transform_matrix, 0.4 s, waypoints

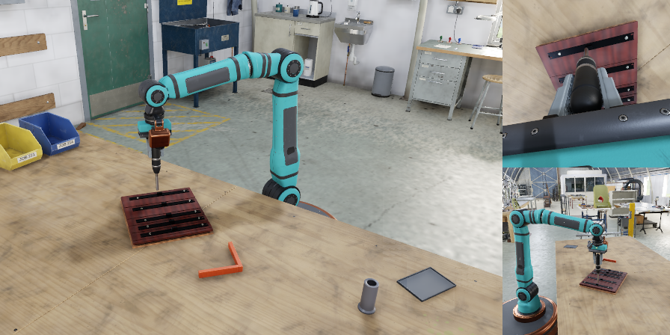R 589 -258 196, 0 0 -100, -81 59 0, 32. Base. Camera 1671 808 858, -77 -47 -43, -54 84 5
matrix: -0.585 -0.811 0.003 0.589 -0.811 0.585 -0.002 -0.258 0.000 -0.003 -1.000 0.196; gripper: 0.032
base: 0.000 0.000 0.000

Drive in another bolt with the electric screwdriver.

matrix: -0.587 -0.810 -0.002 0.524 -0.810 0.587 0.005 -0.209 -0.003 0.005 -1.000 0.196; gripper: 0.000
base: 0.000 -0.001 0.000
